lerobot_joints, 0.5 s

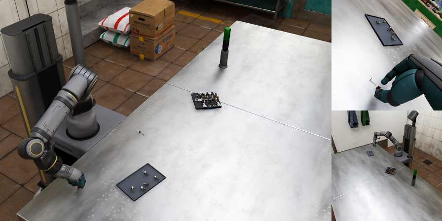R joints 22 35 -56 89 62 89 -101, 338 -315 22, -9 17 -98, 96 29 -4, 5, tips 13 27 104, 13 52 105, 5 37 62. Torso joints 309. Base. Camera 998 -835 949, -41 68 -61, 85 52 1
{"j1.pos": 22.2, "j2.pos": 34.9, "j3.pos": -55.9, "j4.pos": 88.6, "j5.pos": 62.1, "j6.pos": 89.3, "j7.pos": -101.0, "grip.pos": 6, "thumb_x.pos": 12.9, "thumb_y.pos": 26.6, "thumb_z.pos": 104.0, "index_x.pos": 12.9, "index_y.pos": 52.3, "index_z.pos": 105.0, "middle_x.pos": 5.4, "middle_y.pos": 36.5, "middle_z.pos": 62.0, "t1.pos": 309.2, "forward.pos": 0.0, "left.pos": 0.0, "turn_left.pos": 0.0}

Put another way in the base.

{"j1.pos": 21.6, "j2.pos": 36.5, "j3.pos": -56.6, "j4.pos": 89.3, "j5.pos": 63.6, "j6.pos": 88.8, "j7.pos": -102.2, "grip.pos": 7, "thumb_x.pos": 13.0, "thumb_y.pos": 26.4, "thumb_z.pos": 104.0, "index_x.pos": 12.6, "index_y.pos": 52.1, "index_z.pos": 105.0, "middle_x.pos": 5.4, "middle_y.pos": 36.5, "middle_z.pos": 61.4, "t1.pos": 309.1, "forward.pos": 0.0, "left.pos": 0.0, "turn_left.pos": 0.0}
